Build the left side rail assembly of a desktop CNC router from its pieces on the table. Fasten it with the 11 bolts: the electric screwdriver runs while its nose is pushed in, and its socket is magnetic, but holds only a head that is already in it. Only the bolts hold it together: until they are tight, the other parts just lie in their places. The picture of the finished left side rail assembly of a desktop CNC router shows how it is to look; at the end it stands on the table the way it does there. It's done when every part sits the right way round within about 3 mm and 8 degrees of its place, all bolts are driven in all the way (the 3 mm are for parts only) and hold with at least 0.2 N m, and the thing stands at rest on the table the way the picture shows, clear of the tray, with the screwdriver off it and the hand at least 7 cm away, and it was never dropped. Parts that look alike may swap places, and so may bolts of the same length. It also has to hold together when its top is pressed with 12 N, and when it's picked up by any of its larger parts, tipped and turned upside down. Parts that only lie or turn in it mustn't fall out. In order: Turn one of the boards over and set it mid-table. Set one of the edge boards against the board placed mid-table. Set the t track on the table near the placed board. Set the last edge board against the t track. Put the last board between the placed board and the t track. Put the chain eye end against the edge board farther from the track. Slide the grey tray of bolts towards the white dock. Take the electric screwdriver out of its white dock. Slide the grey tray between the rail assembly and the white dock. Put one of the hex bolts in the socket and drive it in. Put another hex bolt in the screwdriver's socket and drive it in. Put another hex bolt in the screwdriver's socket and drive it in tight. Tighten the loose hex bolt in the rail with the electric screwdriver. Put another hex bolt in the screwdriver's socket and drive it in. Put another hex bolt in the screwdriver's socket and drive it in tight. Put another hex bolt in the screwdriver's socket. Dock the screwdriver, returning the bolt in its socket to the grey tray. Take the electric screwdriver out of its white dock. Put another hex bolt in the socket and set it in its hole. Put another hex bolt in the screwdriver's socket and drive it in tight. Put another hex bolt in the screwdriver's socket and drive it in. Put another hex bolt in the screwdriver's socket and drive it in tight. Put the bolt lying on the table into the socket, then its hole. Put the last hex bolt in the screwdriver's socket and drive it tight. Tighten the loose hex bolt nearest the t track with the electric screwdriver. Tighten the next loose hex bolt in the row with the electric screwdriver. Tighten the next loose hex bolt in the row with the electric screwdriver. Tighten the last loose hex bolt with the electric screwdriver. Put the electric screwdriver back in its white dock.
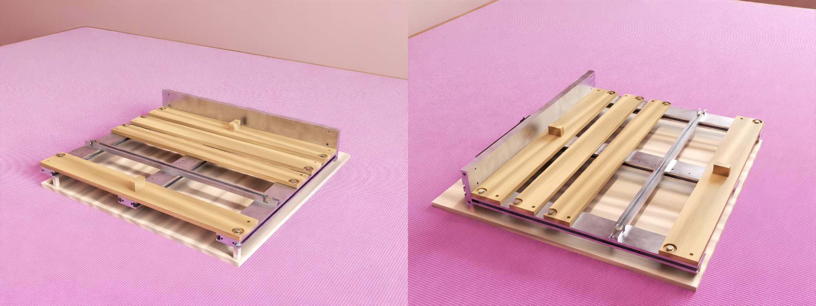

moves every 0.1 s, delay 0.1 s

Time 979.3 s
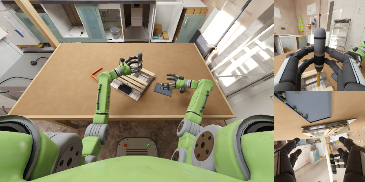C558 R554644365426545550439486422108t518438647i518562647m482562647r482438646e563620268 L500612378583498556556501417023t518520645i518481646m482481646r482520646e450627267 E500558

R492506504482505480500 L490501502
R491506505482506480500
R491506505482507479500
R492506505483508479500
R492506505484508479500
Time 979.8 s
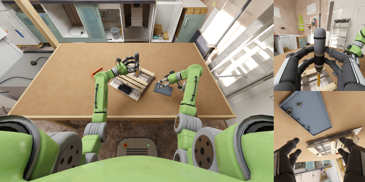C558 R550649368455583534425486435109t518437646i518563647m482563646r482437646e558614274 L496613379583498556556501417023t518520645i518481646m482481646r482520646e449627269 E500558

R491507505484508479500
R492506505486508480500
R493505504488507482500
R494504502491505487500
R496501501495503491500
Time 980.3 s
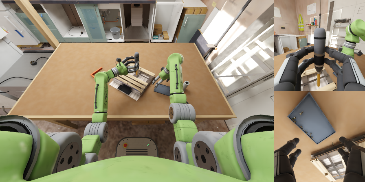C558 R548654370491599514414499449109t518437646i518563647m482563646r482437646e551607285 L496613379583499556556501417023t518520645i518481646m482481646r482520646e449627268 E500558

hold
hold
R500500498500500500500
hold
hold
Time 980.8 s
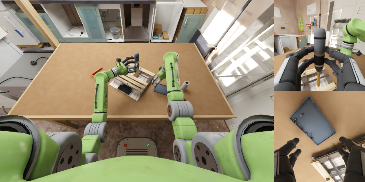C558 R547655370497599510413503451109t518437646i518563647m482563646r482437646e549605288 L496613379583498556556501417023t518520645i518481646m482481646r482520646e449627268 E500558

hold
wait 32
R500499499500501500500
R505500497501503501500 Lm500543473
R511502495502506502500t500506500i500498500m500497500r500503500
R521506491503511504500t500512500i500492500m500491500r500509500
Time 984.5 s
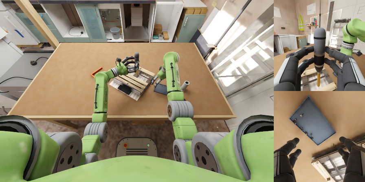C558 R548655370497599511412502452109t518437646i518563647m482563646r482437646e549605288 L496613379583498556556501417023t518520645i518481646m482481646r482520646e449627268 E500558

R530508488505516506500t500514500i500488500m500487500r500513500
R532509487506518506500t500508500i500488500m500487500r500513500
R529508488505517506500i500488500m500487498r500513498
R521505491503513504500t500502500i500488495m500487493r500513493
R513503494502508502500t500504500i500488491m500487488r500513488
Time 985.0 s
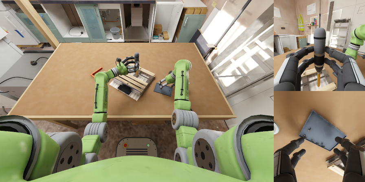C558 R562659365491597521403496478082t518451647i518549647m482547646r482453646e554611278 L496613379583498556556501417023t518520645i518481646m482481646r482520646e448627269 E500558

R506502497501503501500t500506497i500488485m500488486r500512486
R502501499t500508493i500489488m500489491r500511491
R500503499t500509490i500489493m500491496r500509496
R500505499t500512487i500496498m500497499r500503499
R500505499t500511490i500496499m500497499r500503499
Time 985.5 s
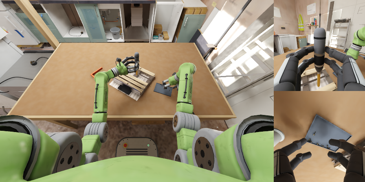C558 R566661364490597523401494485052t518461640i518530631m482528631r482472631e556612275 L496613379583499556556501417023t518520645i518481646m482481646r482520646e449627268 E500558

R500505500t500508495
Rt500506499i500498500
Rt500495505i500496499m500496499r500504499
Rt500495504i500495499m500495499r500505499
Rt500502498i500500501m500500501r500500501
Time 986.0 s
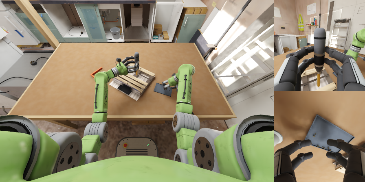C558 R566663364490597523401494485037t518473632i518525630m482525630r482475630e556613276 L496613379583499556556501417023t518520645i518481646m482481646r482520646e449627268 E500558

Rt500506496i500502501m500502501r500498501
hold
Ri500501500
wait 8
Lr500457475
hold
hold
hold
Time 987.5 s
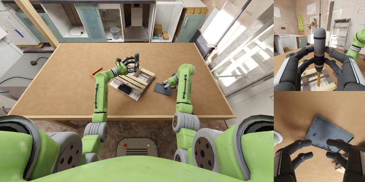C558 R566663364490597523401494485034t518475631i518525631m482525631r482475631e555613276 L496613379583499556556501417023t518520645i518481645m482481646r482520646e449627268 E500558

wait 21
R499502498
R499506498500499500500
R500510498
R500512499500499500500
R500510499
R499507498
